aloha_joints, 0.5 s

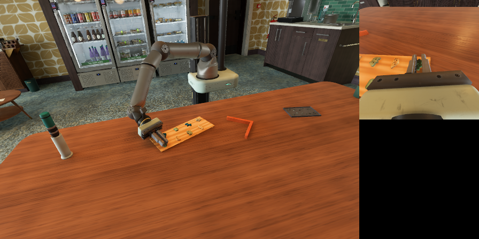R joints 65 73 20 67 61 61 50, 595 -411 28, 79 48 -36, 51 -86 -2, 12. Torso joints 472. Base. Camera 1220 -443 522, -84 15 -53, 22 97 -8
[1.132, 1.270, 0.348, 1.166, 1.058, 1.063, 0.879, 0.11, 0.472, 0.000, 0.000, 0.000]

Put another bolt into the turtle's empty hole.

[1.128, 1.197, 0.325, 1.217, 1.041, 1.044, 0.907, 0.11, 0.472, 0.000, 0.000, 0.000]
